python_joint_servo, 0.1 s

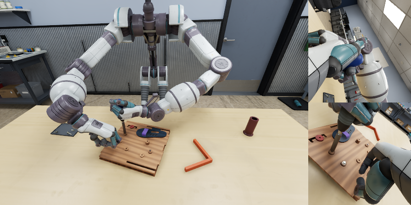R joints 80 30 -56 66 91 -75 -68, 818 -134 52, 1 -1 -100, -1 100 -1, 1, tips 24 42 133, 27 74 135, 9 54 93. L joints 83 31 -95 90 61 38 104, 685 -148 220, -24 -90 38, -97 26 0, 0, tips 86 -117 98, 31 -43 89, 7 -42 74. Torso joints 469. Base. Camera 1233 127 550, -85 -9 -52, -8 100 -3
right.servo_j([1.402, 0.519, -0.982, 1.150, 1.588, -1.305, -1.180])
right.gripper.move(0.001)
right.move_thumb(0.024, 0.042, 0.133)
right.move_index(0.027, 0.074, 0.135)
right.move_middle(0.009, 0.054, 0.093)
left.servo_j([1.442, 0.549, -1.662, 1.579, 1.065, 0.661, 1.817])
left.gripper.move(0.000)
left.move_thumb(0.086, -0.117, 0.098)
left.move_index(0.031, -0.043, 0.089)
left.move_middle(0.007, -0.042, 0.074)
torso.move(0.469)
base.move(0.000, 0.000, 0.000)

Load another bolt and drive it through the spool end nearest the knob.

left.servo_j([1.441, 0.548, -1.660, 1.581, 1.068, 0.653, 1.812])
left.move_thumb(0.084, -0.118, 0.098)
left.move_index(0.031, -0.043, 0.082)
left.move_middle(0.008, -0.045, 0.070)
